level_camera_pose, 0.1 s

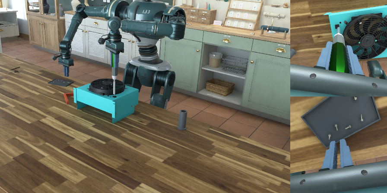R -521 713 2070, 0 100 -1, -79 0 62, 8. L -135 456 1518, 0 100 1, -55 0 84, 27. Base. Camera 770, 2 38 92, 100 -5 0
R370678768500600499421500562008 L466614629500600501445500584027 B500500500

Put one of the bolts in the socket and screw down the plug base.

R370678768500600499421500562009 L466614630500600501445500584000
